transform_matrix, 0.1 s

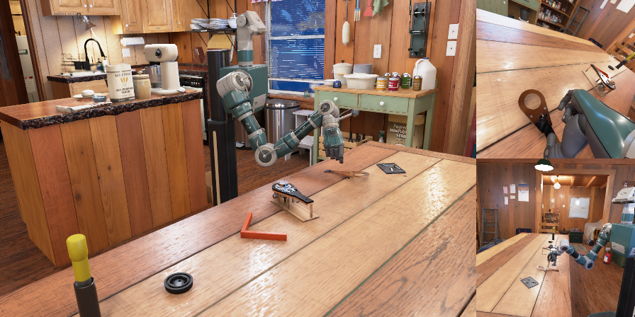R 558 -165 57, 18 6 -98, 32 -95 0, 31, tips 16 15 107, 16 78 108, 7 43 74, -10 41 66, -21 39 60. Base. Camera 929 -1643 558, -47 83 -30, 87 48 -4
matrix: 0.931 0.315 0.182 0.558 0.310 -0.949 0.059 -0.165 0.192 0.002 -0.981 0.057; gripper: 0.031; thumb: 0.016 0.015 0.107; index: 0.016 0.078 0.108; middle: 0.007 0.043 0.074; ring: -0.010 0.041 0.066; little: -0.021 0.039 0.060
base: 0.000 0.000 0.000

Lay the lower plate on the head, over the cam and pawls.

matrix: 0.955 0.093 0.281 0.566 0.092 -0.996 0.017 -0.167 0.281 0.009 -0.960 0.058; index: 0.015 0.079 0.108; ring: -0.010 0.041 0.065
